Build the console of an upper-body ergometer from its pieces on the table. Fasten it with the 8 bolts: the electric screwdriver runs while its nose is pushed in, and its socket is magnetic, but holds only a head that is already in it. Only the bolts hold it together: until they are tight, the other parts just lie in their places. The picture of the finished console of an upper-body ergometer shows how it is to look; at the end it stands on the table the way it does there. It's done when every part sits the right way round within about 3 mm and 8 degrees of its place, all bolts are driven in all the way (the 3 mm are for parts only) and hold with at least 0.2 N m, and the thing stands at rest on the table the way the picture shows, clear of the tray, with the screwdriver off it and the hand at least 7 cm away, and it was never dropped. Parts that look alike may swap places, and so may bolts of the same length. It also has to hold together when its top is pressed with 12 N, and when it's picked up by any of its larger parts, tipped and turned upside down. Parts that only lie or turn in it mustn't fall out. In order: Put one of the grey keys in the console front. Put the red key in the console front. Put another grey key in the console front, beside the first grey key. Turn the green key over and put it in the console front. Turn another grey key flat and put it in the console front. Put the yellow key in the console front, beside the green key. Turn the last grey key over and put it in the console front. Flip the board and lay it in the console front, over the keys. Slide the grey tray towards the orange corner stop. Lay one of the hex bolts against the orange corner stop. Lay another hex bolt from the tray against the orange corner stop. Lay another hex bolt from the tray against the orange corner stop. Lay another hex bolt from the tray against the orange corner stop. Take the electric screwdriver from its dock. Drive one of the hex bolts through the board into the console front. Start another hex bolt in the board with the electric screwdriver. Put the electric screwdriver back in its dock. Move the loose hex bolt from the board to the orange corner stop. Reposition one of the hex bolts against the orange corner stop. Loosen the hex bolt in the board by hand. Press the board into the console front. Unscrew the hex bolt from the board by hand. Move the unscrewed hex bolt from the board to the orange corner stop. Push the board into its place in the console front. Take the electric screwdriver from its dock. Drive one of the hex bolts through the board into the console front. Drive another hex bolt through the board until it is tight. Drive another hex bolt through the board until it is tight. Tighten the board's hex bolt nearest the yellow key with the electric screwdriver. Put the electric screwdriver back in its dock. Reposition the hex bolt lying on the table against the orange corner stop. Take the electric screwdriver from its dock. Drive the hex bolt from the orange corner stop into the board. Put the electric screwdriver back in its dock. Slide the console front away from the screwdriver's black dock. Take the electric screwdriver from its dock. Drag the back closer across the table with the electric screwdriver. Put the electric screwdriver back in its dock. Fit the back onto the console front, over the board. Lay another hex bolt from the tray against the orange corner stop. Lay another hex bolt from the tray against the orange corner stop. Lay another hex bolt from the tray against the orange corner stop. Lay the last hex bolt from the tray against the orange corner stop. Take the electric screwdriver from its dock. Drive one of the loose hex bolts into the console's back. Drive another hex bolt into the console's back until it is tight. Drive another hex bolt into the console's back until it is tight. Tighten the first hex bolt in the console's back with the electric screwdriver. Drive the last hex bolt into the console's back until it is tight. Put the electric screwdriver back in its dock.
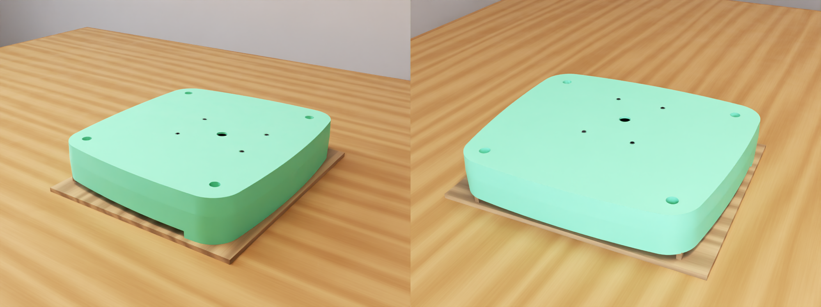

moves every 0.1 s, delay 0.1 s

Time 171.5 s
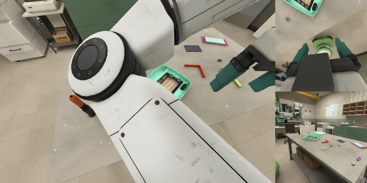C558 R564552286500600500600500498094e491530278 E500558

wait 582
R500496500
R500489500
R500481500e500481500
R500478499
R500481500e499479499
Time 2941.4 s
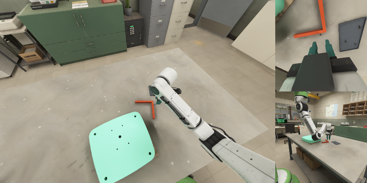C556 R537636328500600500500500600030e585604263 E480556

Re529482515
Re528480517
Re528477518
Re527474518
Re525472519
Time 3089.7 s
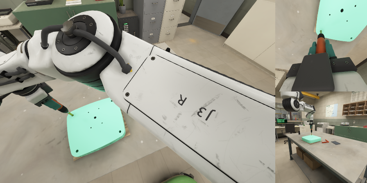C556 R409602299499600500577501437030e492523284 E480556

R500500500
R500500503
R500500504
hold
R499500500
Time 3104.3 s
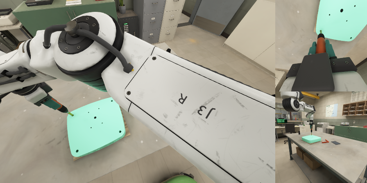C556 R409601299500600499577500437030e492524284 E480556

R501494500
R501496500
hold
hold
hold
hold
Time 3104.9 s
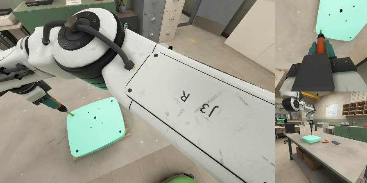C556 R409600300500600499577500437030e492523284 E480556

R501494501e500494499
R504486505
R508481509
R511484513
R509491511
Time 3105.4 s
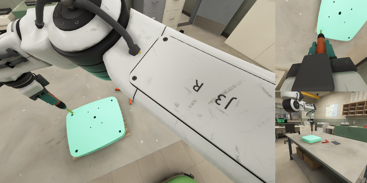C556 R404593303500600500577500436030e487518286 E480556

hold
hold
R500499500
hold
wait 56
R502497501
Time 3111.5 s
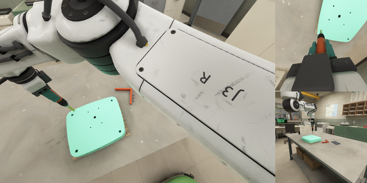C556 R405593305500600499577500436030e488517287 E480556

R506492504499501500500
R513489510497503499500
R524494519495505499500
R533502526493506499500
R539505530492507500500e531500525
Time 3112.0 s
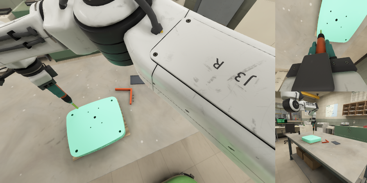C556 R412590311500600495573496432030e492516291 E480556

R540504528491508500500
R541502527491508500500
R543501526491508500500e536500523
R545501524491509501500
R546501522490509502500
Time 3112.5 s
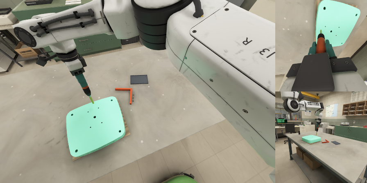C556 R434592325498598479563485424030e510516303 E480556

R546504519490510503500e544503517
R545504517490510503500
R546504514491510503500
R546502513491510504500
R547504511490511506500e553505509
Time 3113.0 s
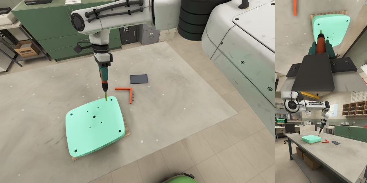C556 R463597330487592464550475417030e539520308 E480556

R547505509490512507500
R549506507490512507500
R549508505491512508500
R548508505491513509500e558513495
R546508504491514510500
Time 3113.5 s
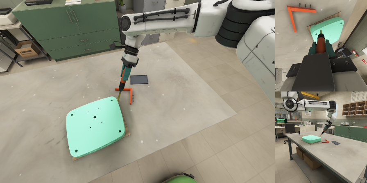C556 R485599338464581454534466412030e569524313 E480556

R544509503492515511500
R543511501493516512500e557522482
R541509501494516513500
R540509501495515513500
R538508501496515513500
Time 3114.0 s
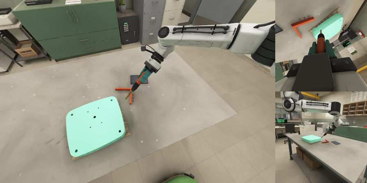C556 R505603339438567459518461410030e593532306 E480556

R536511500497516513500e543525469
R534512500498516513500
R532514501498515513500
R532517501499515512500
R532520502500515512500
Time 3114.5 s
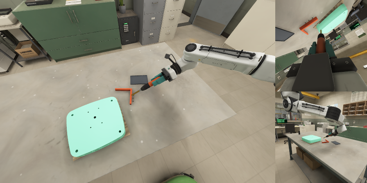C556 R525612339414546480500460408030e618551285 E480556

R530528502501514511500
R527535502501513511500e507550462
R525537502502512509500
R521535502502510507500
R512529502501506505500
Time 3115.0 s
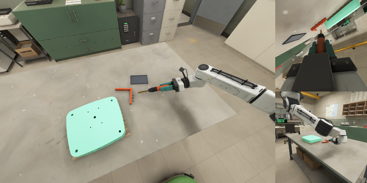C556 R539629341405531502486461409030e621572268 E480556

R502524501500503503500
R495518500
R493514499
R496508500
hold
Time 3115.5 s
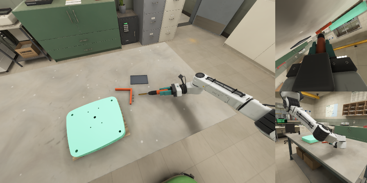C556 R538638341404529504484461409030e617579267 E480556

R500499500
hold
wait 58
R496499500500501501500
R491500499
R488500499
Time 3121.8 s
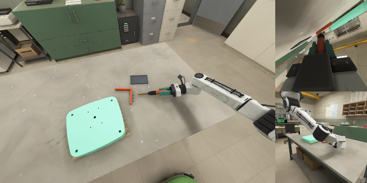C556 R536639341404529505484461409030e616580267 E480556

R488500500
R488501500499501501500
R489501499
R493500499
hold
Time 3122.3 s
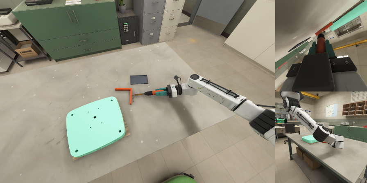C556 R531639341404528506483460410030e614581268 E480556

hold
R500499500
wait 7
R500500500
hold
R500501499
R500502500
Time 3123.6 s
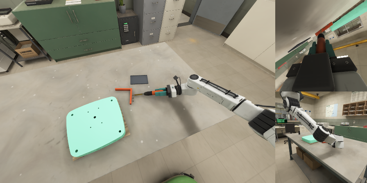C556 R531640341404528506483460410030e614581268 E480556

R500502500
R500502500
R500499500
hold
hold
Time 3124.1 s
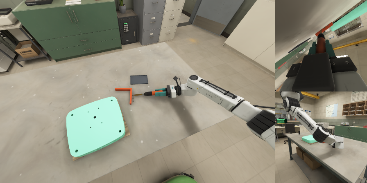C556 R531640341404528506483460410030e613582268 E480556

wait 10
R500499499
R499500499
R498500499500500500500
R497501500
R497500500
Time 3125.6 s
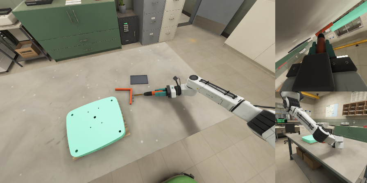C556 R530641341404528506483460410030e613582268 E480556

hold
hold
hold
hold
R500500500
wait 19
R501500500
hold
hold
hold
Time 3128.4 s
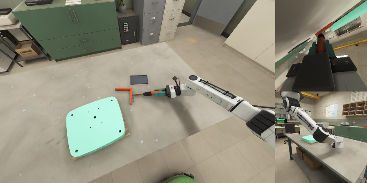C556 R530641341404527506483460410030e613583268 E480556

hold
hold
hold
hold
hold
hold
hold
hold
hold
hold
R501500501
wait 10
R498499500
R496499500
R495500500
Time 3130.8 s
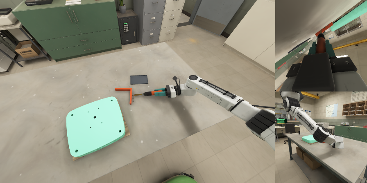C556 R530641341404527506483460410030e613583268 E480556

R495500500
R496500500
R497500500
hold
hold
hold
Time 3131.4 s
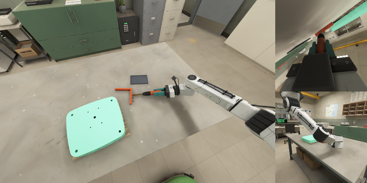C556 R528641341404528506483460410030e612583268 E480556

hold
R499500500
R503499500
R508497499
R514495499
R517494499
R516494499
R512495499
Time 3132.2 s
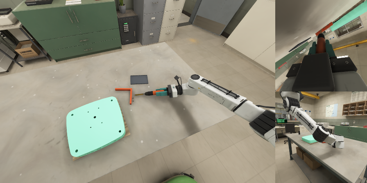C556 R534639341404529506483460410030e615581266 E480556

hold
hold
hold
hold
hold
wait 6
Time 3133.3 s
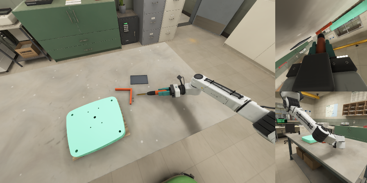C556 R536638340404529506483460410030e616581266 E480556

hold
hold
hold
hold
hold
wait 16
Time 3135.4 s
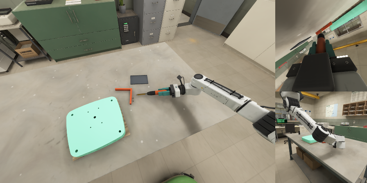C556 R536638340404529506483460410030e616581266 E480556

hold
hold
hold
hold
hold
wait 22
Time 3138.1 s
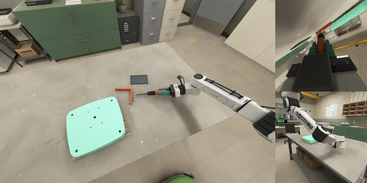C556 R536638340404529506483460410030e616581266 E480556

hold
hold
hold
hold
hold
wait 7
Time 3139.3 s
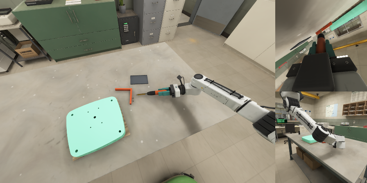C556 R536638340404529506483460410030e616581266 E480556

hold
hold
hold
hold
hold
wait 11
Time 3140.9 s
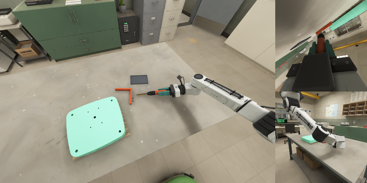C556 R536638340404529506483460410030e616581266 E480556

hold
hold
hold
hold
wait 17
R500495500
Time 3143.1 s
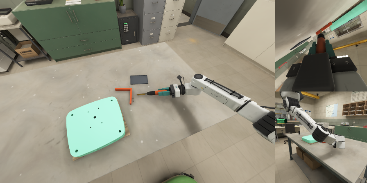C556 R536638340404529506483460410030e616581266 E480556

R500484500
R497472498501498500500e513483502
R489463493501494498500
R480459489502489497500
R475457486503486496500
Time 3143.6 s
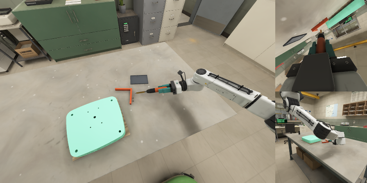C556 R533626339405531501487461409030e620574267 E480556

R474459486503485495500
R474461484504484495500
R474464482504483494500e494465527
R473469480504482494500
R472476480505482493500
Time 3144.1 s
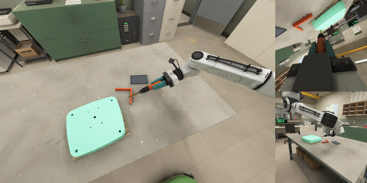C556 R518605329414543474513468406030e620553282 E480556

R473486478506482493500
R475493477506482493500
R476499476506482493500
R477500476507482492500
R480499476508482492500e474476524
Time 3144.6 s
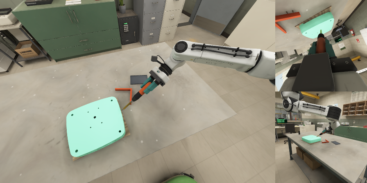C556 R506603319431557455537474411030e611545292 E480556

R482496477508482492500
R483492477509482492500
R483488477510482492500
R483486477510483493500
R483486477510483493500
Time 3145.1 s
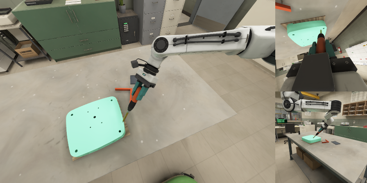C556 R496599307458574448561481423030e598531304 E480556

R485487478511483493500
R485488478512482494500
R485488478513482495500
R485489478514483495500
R486489479514483495500
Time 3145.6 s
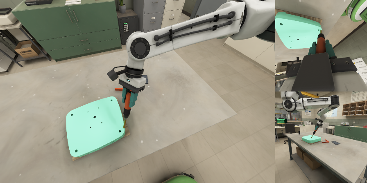C556 R487592294485590459582488444030e577514311 E480556

R485491479515483496500e462471503
R485493478515484497500
R485495477516484499500
R485498478516483500500
R485500479515484500500
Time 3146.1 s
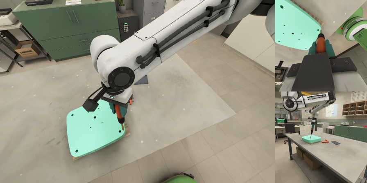C556 R480591284498598482594496466030e562504312 E480556

R488503481513487500500
R491503486509491501500
R495501493505495501500
hold
hold
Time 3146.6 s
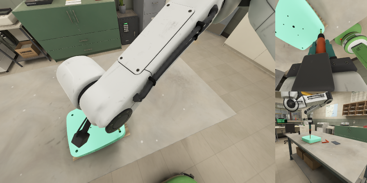C556 R475592277499600499598500483030e548500311 E480556

hold
hold
hold
hold
hold
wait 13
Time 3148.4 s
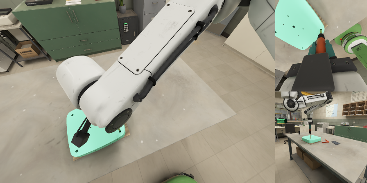C556 R475592277499600499598500482030e548500311 E480556

hold
hold
hold
hold
hold
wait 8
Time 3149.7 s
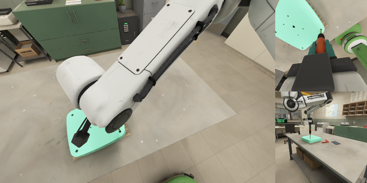C556 R475592277499600499598500482030e548500311 E480556

hold
hold
hold
hold
hold
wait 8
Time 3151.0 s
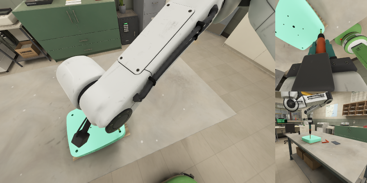C556 R475592277499600499598500482030e548500311 E480556

hold
hold
hold
hold
hold
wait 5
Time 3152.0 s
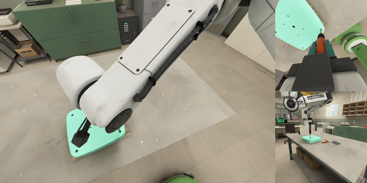C556 R475592277499600499598500482030e548500311 E480556

hold
hold
hold
hold
hold
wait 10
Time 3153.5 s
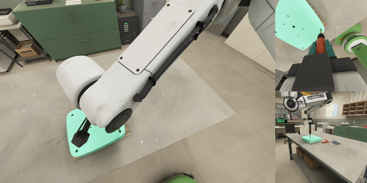C556 R475592277499600499598500482030e548500311 E480556

hold
hold
hold
hold
hold
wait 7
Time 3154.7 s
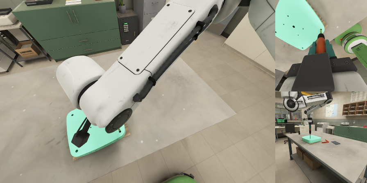C556 R475592277499600499598500482030e548500311 E480556

hold
hold
hold
hold
hold
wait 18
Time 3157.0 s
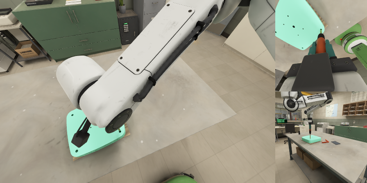C556 R475592277499600499598500482030e548500311 E480556

hold
R500500499
R500505498500500499500e495500499
R499510497
R499511498
R500509498
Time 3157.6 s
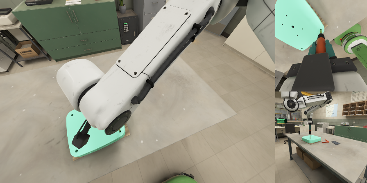C556 R475595277500600499598500482030e546501311 E480556

R500506499
hold
R500499500
hold
hold
